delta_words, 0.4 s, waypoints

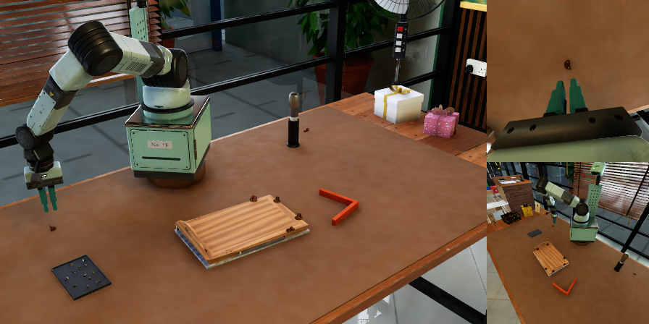R -566 813 1368, 1 100 0, -94 1 -35, 13. Camera 875, -1 45 89, 100 2 0

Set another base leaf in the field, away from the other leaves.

R left 4 down 19 near 4 tipaway 0
